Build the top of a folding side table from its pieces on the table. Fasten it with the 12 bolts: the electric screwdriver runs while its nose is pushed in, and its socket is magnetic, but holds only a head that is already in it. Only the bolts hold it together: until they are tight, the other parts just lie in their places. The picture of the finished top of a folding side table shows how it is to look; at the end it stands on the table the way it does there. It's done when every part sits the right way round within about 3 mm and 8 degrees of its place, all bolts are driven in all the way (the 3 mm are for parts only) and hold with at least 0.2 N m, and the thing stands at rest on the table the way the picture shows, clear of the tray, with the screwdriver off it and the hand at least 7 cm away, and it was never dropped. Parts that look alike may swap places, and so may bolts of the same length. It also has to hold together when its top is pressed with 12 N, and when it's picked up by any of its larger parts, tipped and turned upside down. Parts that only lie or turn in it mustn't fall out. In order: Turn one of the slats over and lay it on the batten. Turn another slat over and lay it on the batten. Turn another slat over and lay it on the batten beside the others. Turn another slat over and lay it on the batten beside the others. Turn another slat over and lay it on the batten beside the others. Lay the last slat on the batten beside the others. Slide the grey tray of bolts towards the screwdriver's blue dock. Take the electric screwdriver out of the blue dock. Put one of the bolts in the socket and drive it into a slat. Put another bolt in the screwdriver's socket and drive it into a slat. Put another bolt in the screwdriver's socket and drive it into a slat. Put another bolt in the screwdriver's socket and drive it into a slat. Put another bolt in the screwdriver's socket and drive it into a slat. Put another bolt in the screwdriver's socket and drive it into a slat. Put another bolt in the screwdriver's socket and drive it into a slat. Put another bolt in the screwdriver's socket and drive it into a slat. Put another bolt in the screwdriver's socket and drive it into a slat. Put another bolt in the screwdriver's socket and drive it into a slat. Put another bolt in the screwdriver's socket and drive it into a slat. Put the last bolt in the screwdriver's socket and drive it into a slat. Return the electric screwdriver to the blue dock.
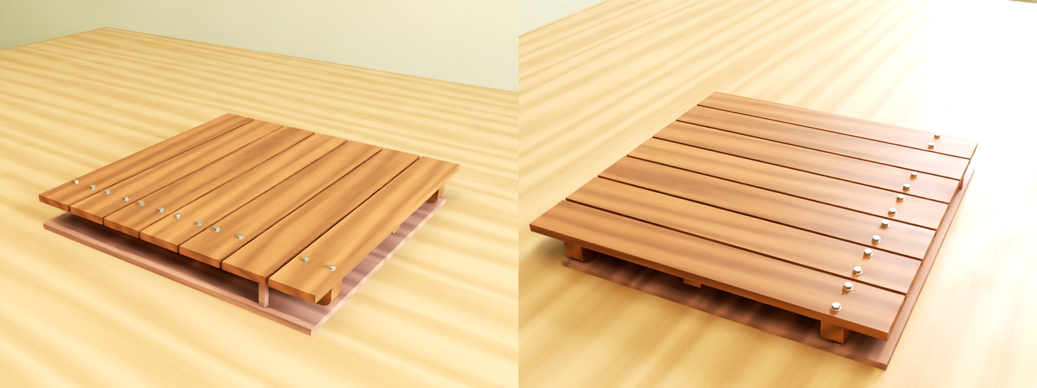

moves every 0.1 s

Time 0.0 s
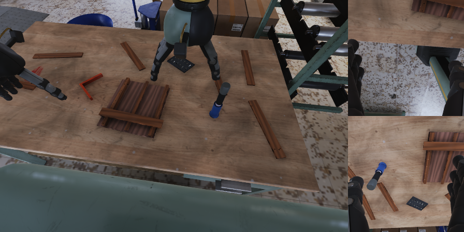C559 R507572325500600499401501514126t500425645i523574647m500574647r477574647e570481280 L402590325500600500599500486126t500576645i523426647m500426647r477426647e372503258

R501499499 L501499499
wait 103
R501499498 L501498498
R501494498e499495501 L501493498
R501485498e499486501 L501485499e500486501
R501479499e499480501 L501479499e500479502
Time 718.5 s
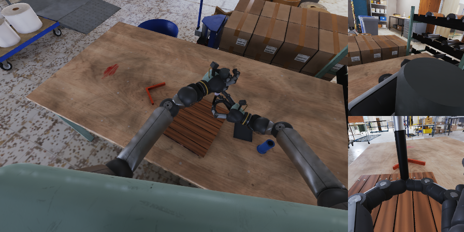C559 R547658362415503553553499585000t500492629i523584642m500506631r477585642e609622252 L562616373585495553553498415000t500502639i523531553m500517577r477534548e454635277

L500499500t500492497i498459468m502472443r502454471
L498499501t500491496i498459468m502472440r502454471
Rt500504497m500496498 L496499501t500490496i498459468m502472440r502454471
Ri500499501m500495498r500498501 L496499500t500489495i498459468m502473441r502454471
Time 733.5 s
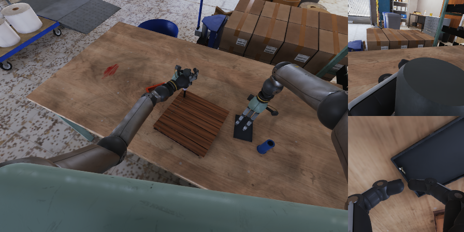C559 R605689364496600497432495427004t500488629i523603629m500510630r477600632e602582302 L529648411574497567567498426000t500498637i523531553m500517577r477534548e448628294

Lt500494498i498459468m502473443r502454471
Lt500496499i498459468m502473443r502454471
L498504498t500497499i498459468m502473443r502454471
Li498459468m502473443r502454471
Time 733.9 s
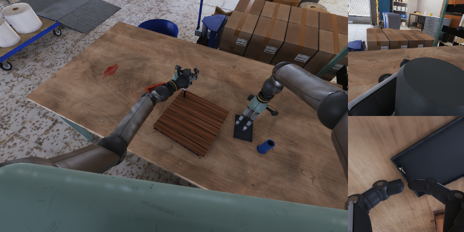C559 R605689364496600497432495427004t500488629i523603629m500510630r477600632e602582302 L529648411574497567567498426000t500502639i523531553m500517577r477534548e448628294

Lt500493497i498459468m502470442r502454471
Lt500491497i498459468m502471442r502454471
Lt500490496i498459468m502472443r502454471
L499504498t500489496i498459468m502472443r502454471
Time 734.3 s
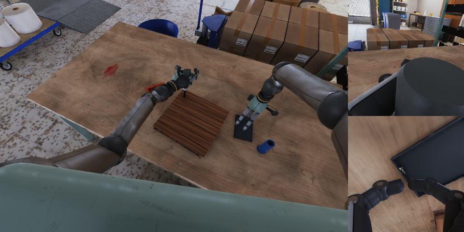C559 R605689364496600497432495427004t500488629i523603629m500510630r477600632e602582302 L529649411574497567567498426000t500502639i523531553m500517577r477534548e448628294

Lt500488495i498459468m502470443r502454471
Li498459468m502471442r502454471
Lt500487494i498459468m502472443r502454471
L498504499t500487494i498459468m502474441r502454471
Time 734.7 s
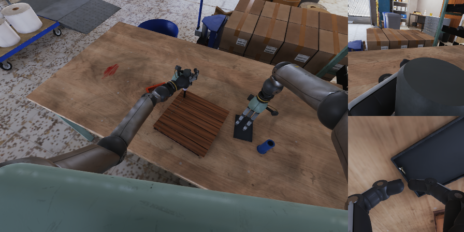C559 R605689364496600497432495427004t500488629i523603629m500510630r477600632e602582302 L529649411574497567567498426000t500501638i523531553m500517577r477534548e448628294

Lt500486493i498459468m502471442r502454471
Lt500486493i498459468m502472440r502454471
L498504498t500485493i498459468m502471442r502454471
Lt500485493i498459468m502473440r502454471
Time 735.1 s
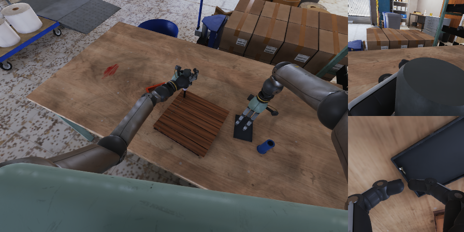C559 R605689364496600497432495427004t500488629i523603629m500510630r477600632e602582302 L529649411574497567567498426000t500499637i523531553m500517577r477534548e448628294

Lt500484493i498459468m502471442r502454471
Lt500484492i498459468m502473440r502454471
Lt500485493i498459468m502471442r502454471
L499504498t500489495i498459468m502471443r502454471
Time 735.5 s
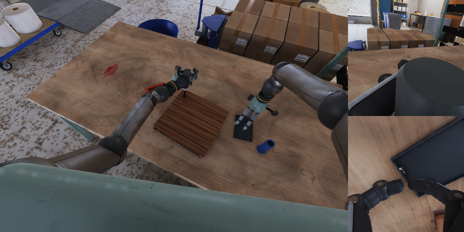C559 R605689364496600497432495427004t500488629i523603629m500510630r477600632e602582302 L529649411574497567567498426000t500498637i523531553m500517577r477534548e448628294

Lt500495498i498459468m502471442r502454471
Lt500497499i498459468m502473440r502454471
Lt500497499i498459468m502471443r502454471
Lt500492497i498459468m502471443r502454471
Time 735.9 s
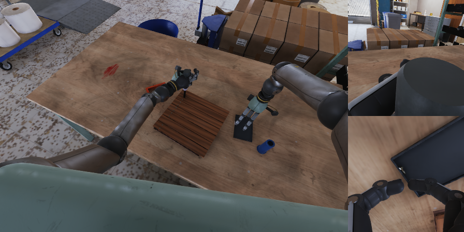C559 R605689364496600497432495427004t500488629i523603629m500510630r477600632e602582302 L529649411574497567567498426000t500501639i523531553m500517577r477534548e448628294

L498504498i498459468m502471443r502454471
Lt500489496i498459468m502472443r502454471
Lt500488496i498459468m502470442r502454471
Lt500488495i498459468m502471442r502454471
Lt500487494i498459468m502472440r502454471
Lt500486494i498459468m502471443r502454471
Lt500486494i498459468m502471442r502454471
Lt500485493i498459468m502473440r502454471
Lt500487494i498459468m502471443r502454471
Li498459468m502471442r502454471
Lt500486493i498459468m502473440r502454471
Li498459468m502471443r502454471
Li498459468m502471442r502454471
Lt500485493i498459468m502473440r502454471
